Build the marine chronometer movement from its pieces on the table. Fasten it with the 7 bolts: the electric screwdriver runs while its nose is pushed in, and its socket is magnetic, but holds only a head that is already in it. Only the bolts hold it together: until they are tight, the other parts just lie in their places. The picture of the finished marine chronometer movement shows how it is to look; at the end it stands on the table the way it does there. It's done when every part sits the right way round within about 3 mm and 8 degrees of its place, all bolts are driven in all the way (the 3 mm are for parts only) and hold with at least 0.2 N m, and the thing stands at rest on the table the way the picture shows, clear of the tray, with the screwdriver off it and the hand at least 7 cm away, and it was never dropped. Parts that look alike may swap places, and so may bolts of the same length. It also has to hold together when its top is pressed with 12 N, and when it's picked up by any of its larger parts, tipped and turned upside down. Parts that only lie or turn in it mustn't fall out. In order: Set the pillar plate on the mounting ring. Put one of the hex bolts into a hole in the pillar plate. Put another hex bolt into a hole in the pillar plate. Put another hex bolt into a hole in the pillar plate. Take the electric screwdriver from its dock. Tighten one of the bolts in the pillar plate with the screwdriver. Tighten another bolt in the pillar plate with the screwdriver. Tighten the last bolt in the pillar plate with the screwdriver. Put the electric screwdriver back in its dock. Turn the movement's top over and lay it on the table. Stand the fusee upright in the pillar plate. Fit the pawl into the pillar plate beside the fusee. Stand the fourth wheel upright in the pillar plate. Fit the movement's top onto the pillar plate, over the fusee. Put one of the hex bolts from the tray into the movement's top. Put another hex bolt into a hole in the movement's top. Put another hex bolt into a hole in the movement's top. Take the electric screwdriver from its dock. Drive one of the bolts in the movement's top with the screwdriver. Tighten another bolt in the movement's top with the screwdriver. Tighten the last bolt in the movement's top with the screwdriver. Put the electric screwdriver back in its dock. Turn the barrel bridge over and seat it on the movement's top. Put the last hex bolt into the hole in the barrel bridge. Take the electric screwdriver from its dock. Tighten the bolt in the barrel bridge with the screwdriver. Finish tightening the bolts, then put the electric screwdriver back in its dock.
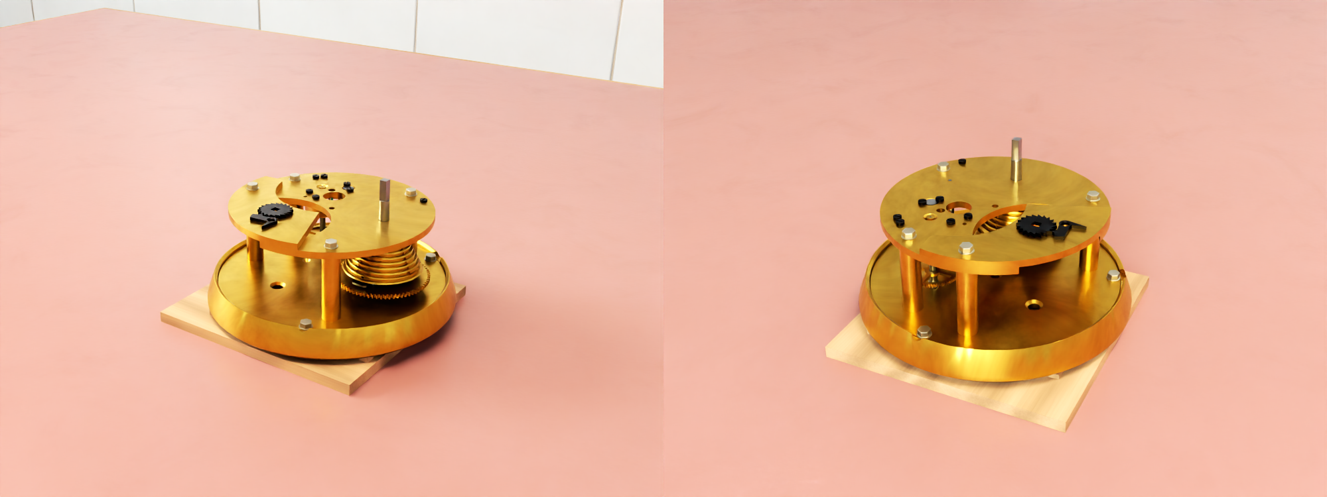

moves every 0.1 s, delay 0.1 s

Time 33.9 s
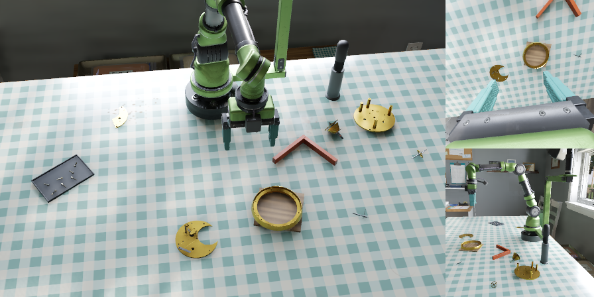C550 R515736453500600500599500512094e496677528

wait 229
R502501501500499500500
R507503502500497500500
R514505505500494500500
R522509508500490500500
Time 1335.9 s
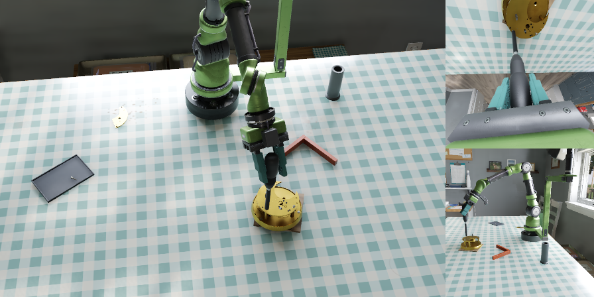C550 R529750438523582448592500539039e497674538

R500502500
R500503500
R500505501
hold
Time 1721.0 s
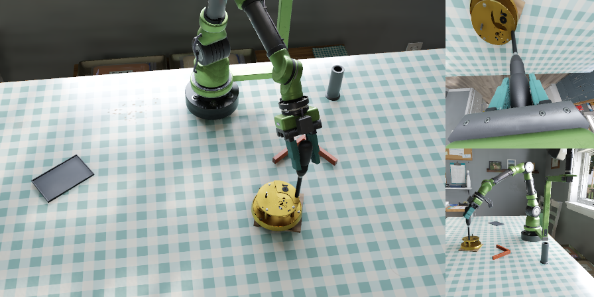C550 R549750448523581446592500539039e499674541

hold
hold
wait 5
R500502500
R499500500
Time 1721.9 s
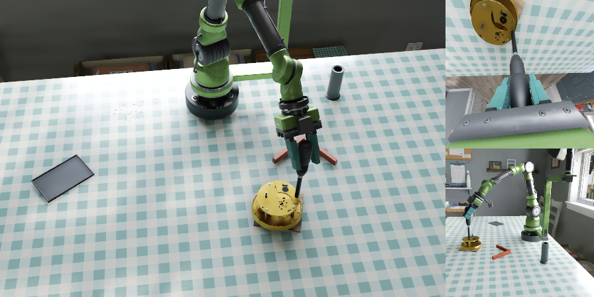C550 R549750448523581446592500539039e499674541

R499500501
hold
hold
R500501500
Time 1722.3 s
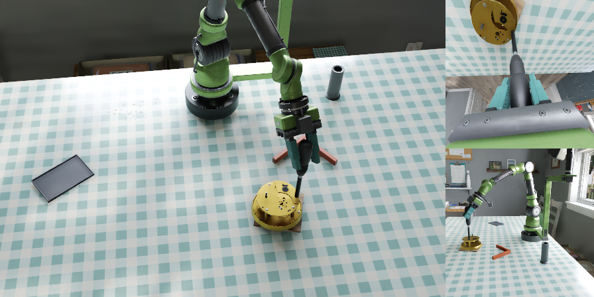C550 R549750448523581446592499539039e499674541

hold
hold
hold
hold
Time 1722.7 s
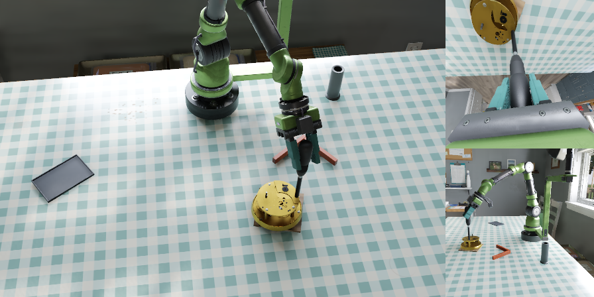C550 R549750448523581446592500539039e499674541

hold
hold
R500502501
R500503501
R500504500
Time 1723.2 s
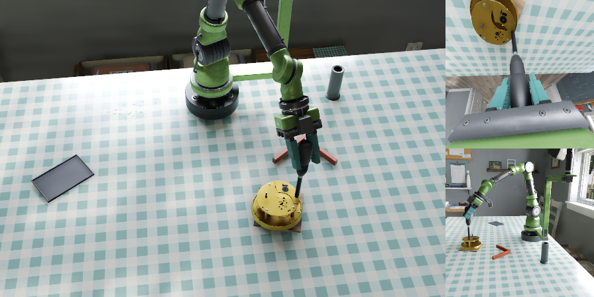C550 R549750448523581446592500539039e499674541

R500504500
R500504500
R500505500
hold
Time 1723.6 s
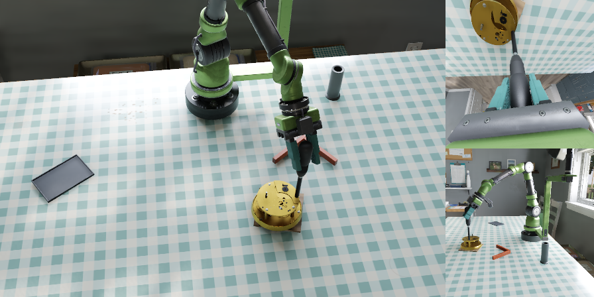C550 R549751447523581447592500539039e499674540

hold
hold
hold
hold
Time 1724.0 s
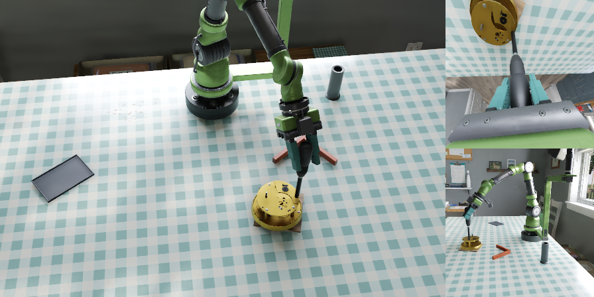C550 R549751447523581447592500539039e499674540

hold
hold
R500504501
hold
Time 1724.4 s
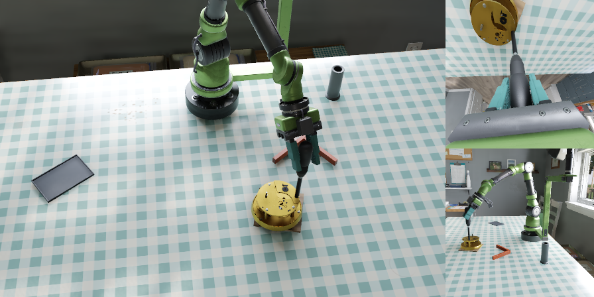C550 R549751448523581447592500539039e499674540

hold
hold
hold
hold
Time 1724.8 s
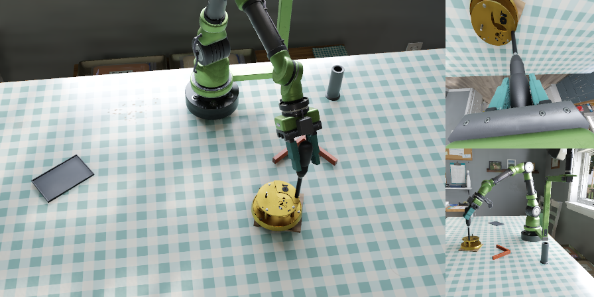C550 R549751448523581446592500539039e499674540

R500504500
hold
Re504501500
hold
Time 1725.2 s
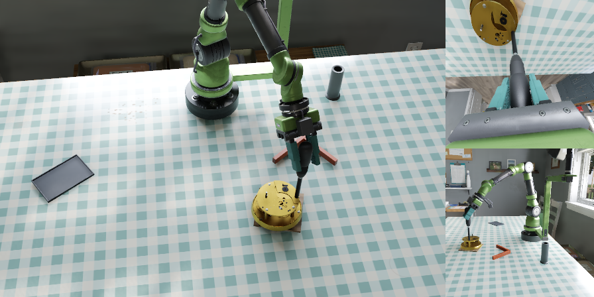C550 R549751448524581447591500540039e500674540

hold
hold
hold
hold
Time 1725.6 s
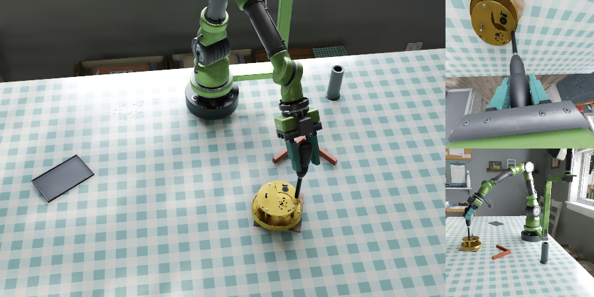C550 R549751448523581447592500540039e500674541

hold
hold
hold
hold
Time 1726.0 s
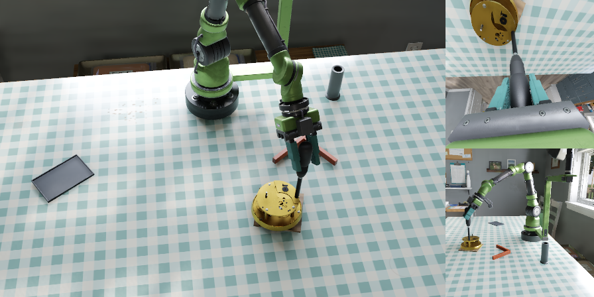C550 R549751448523581447592500540039e500674541

hold
hold
hold
hold
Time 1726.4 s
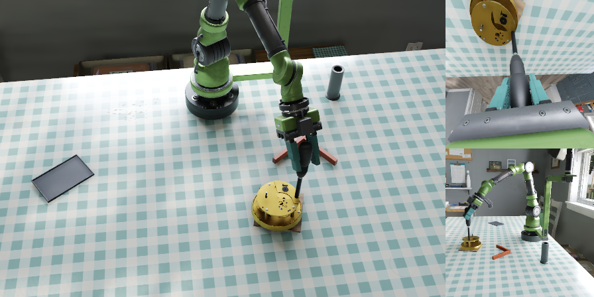C550 R549751448523581447592500540039e500674541

hold
hold
hold
hold
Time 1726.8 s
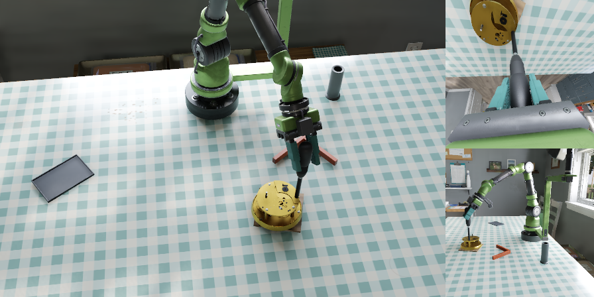C550 R549751448523581447592500539039e500674541

hold
hold
hold
hold
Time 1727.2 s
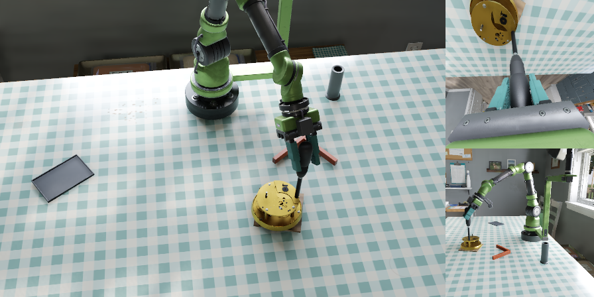C550 R549751448523581447592500539039e500674541

hold
hold
hold
hold
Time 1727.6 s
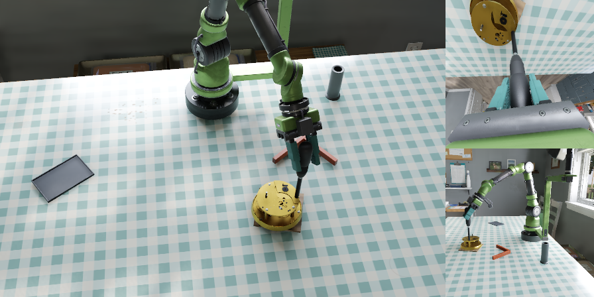C550 R549751448523581447592500539039e500674541

hold
hold
hold
hold
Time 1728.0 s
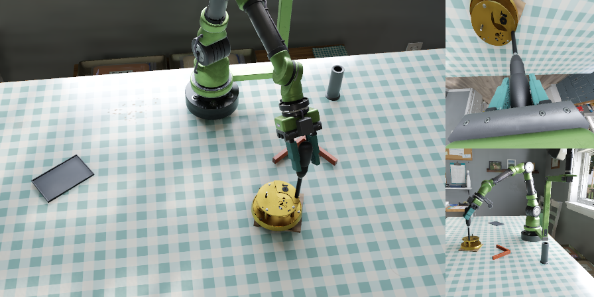C550 R549751448523581447592500539039e500674541

hold
hold
hold
hold
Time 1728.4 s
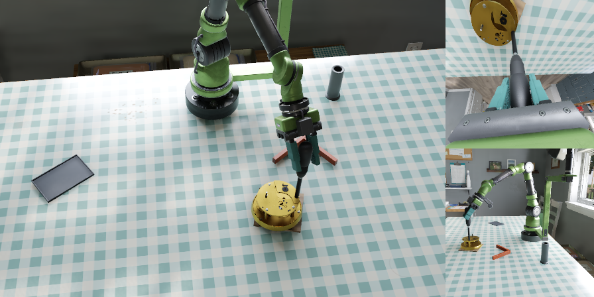C550 R549751448523581447592500539039e500674541

hold
hold
hold
hold
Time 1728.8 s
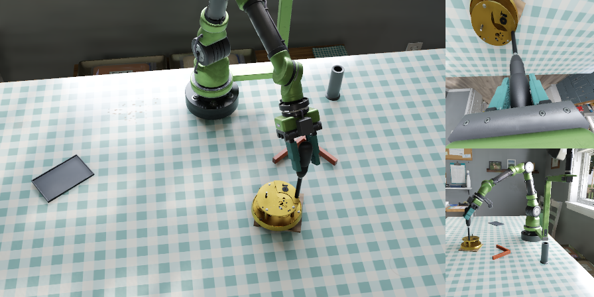C550 R549751448523581447592500539039e500674541

hold
R500501501
R500497500
R500493500
